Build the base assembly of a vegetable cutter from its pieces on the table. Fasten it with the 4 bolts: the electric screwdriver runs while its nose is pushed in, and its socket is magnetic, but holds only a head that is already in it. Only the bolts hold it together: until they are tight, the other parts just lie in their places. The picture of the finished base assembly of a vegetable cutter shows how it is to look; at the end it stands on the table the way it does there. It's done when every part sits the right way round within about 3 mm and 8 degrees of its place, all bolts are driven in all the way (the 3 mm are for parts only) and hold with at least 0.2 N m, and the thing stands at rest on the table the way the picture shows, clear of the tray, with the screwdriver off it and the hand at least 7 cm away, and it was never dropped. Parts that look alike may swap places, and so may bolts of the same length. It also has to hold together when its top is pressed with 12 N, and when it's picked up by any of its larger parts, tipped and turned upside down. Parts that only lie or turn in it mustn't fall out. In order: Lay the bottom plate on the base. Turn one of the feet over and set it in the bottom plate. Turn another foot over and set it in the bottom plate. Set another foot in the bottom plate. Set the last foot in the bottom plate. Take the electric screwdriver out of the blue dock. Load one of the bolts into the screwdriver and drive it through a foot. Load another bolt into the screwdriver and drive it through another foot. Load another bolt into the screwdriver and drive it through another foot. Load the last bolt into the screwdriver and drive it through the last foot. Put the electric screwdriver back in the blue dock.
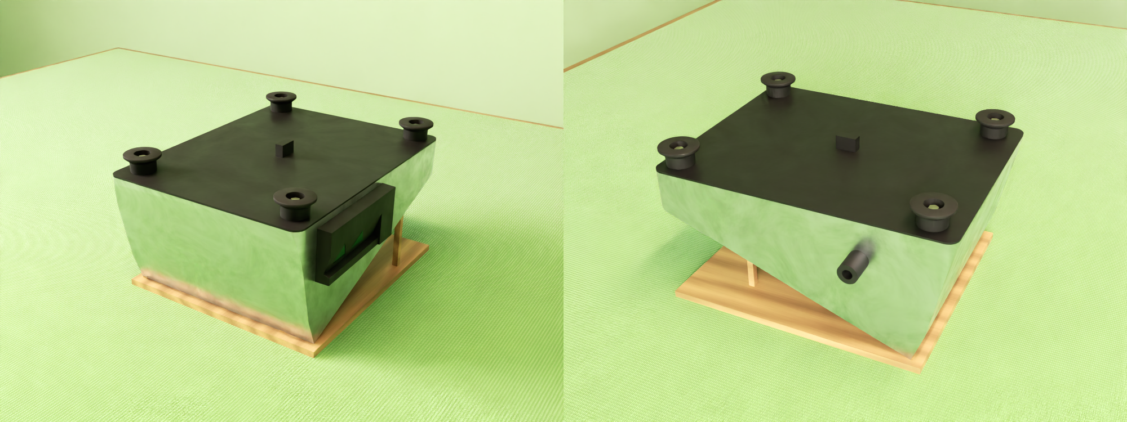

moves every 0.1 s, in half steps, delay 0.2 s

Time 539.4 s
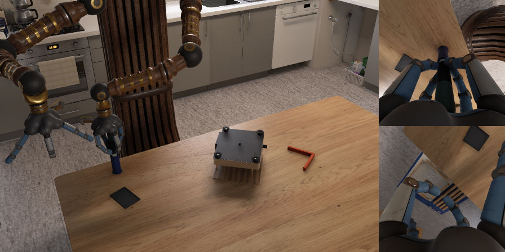C531 R367692535500600500542500409015t500482663i646500657m500517663r356500660e307623620 L405735601502600500436501577026t500522677i515490676m485477678r473514676e497642643

Lt500512500i519505501m505489500r488495501
Lt500517501i523507502m511484501r482489502
Lt500515501i522507502m511485501r485489502
Li513505502m508491501r492492501
Lm504496501r499496501
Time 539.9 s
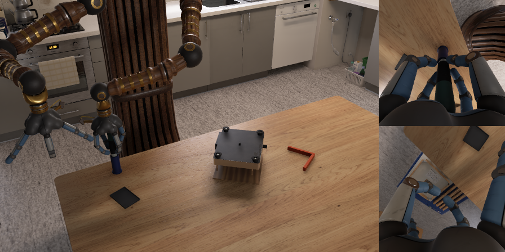C531 R367692535500600500542500409015t500482663i646500657m500517663r356500660e307624620 L405735601502600500436501577046t500533678i529494677m491468678r463509677e497642643

Lr503498501
Lr503499500
Lm501500500
hold
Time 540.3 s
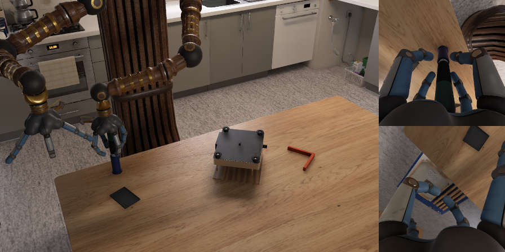C531 R367692535500600500542500409015t500482663i646500657m500517663r356500660e307624620 L405735601502600500436501577063t500541678i541499678m499459679r456501679e497642643

hold
L499490504
L499474504
L501456502
L503442503
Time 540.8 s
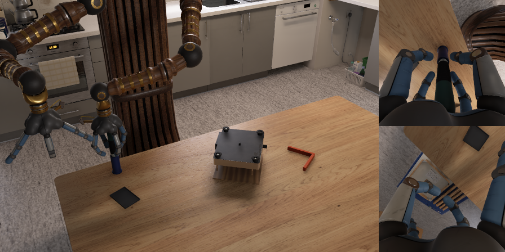C531 R367692535500600500542500409015t500482663i646500657m500517663r356500660e307624620 L404734601502600500436501577063t500541678i541499679m500458679r458500679e497642643

L501426504
L499410504
L499408504e501458482
L499414502
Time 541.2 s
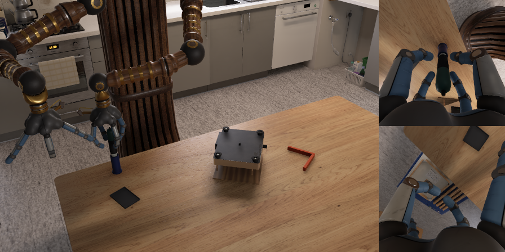C531 R367692535500600500542500409015t500482663i646500657m500517663r356500660e307624620 L405724601501600500436501577063t500541678i541499679m500458679r458500679e500638641

L501426502
L503436505
L503450505e496472491
L501462502
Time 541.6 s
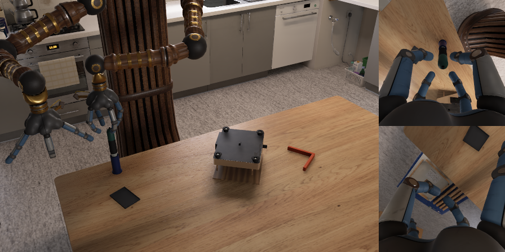C531 R367692535500600500542500409015t500482663i646500657m500517663r356500660e307624620 L404705601501600500436501577063t500541678i541499679m500458679r458500679e502630638

L499478502
hold
hold
hold
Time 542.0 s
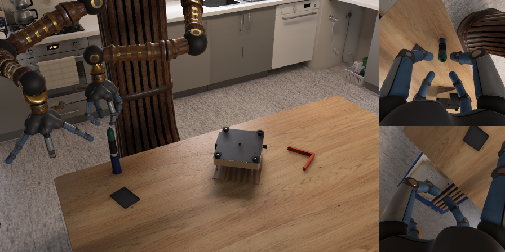C531 R367692535500600500542500409015t500482663i646500657m500517663r356500660e307623620 L405695601501600500436501577063t500541678i541499679m500458679r458500679e502626636

hold
hold
hold
hold
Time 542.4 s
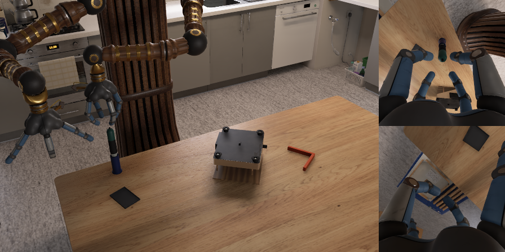C531 R367692535500600500542500409015t500482663i646500657m500517663r356500660e307623620 L404695601502600500436501577063t500541678i541499679m500458679r458500679e502626636

hold
hold
hold
hold
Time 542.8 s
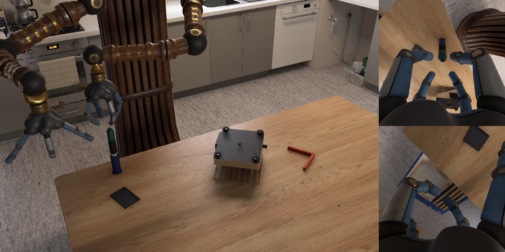C531 R367692535500600500542500409015t500482663i646500657m500517663r356500660e307623620 L404695601502600500436501577063t500541678i541499679m500458679r458500679e502626636

done
